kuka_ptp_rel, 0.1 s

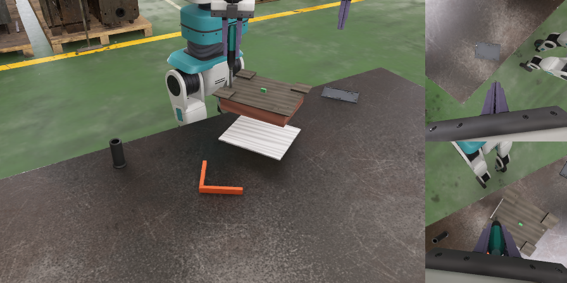R joints 112 55 -96 114 -73 96 -74, 399 -240 319, 0 0 -100, 73 69 0, 27. L joints 69 73 -55 110 -91 106 -15, 400 390 262, -1 1 -100, -76 -65 0, 2. Torso joints 405. Base. Camera 1230 -1032 802, -61 52 -59, 65 76 0

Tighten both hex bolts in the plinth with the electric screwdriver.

R: PTP_REL {A1 -0.07, A2 0.25, A3 -0.03, A4 0.22, A5 -0.11, A6 -0.05, A7 -0.04}
R: GRIP(17.0)
L: GRIP(0.1)
